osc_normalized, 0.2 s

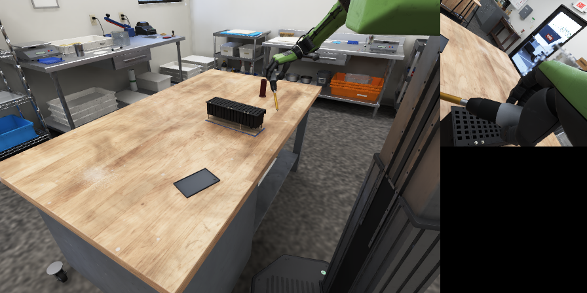R 247 -618 261, 39 2 -92, 80 49 34, 28, tips 15 26 124, 24 70 125, 7 68 125, -10 43 56. Base. Camera 274 539 606, 16 -83 -54, -98 -19 0

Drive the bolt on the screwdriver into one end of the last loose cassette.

[0.040, 0.003, 0.036, -0.188, -0.135, 0.190, 0.73, 0.000, 0.000, 0.000, 0.000, 0.000, 0.000, 0.000, 0.000, 0.000, 0.000, 0.000, 0.000, 0.000, 0.000, 0.000]
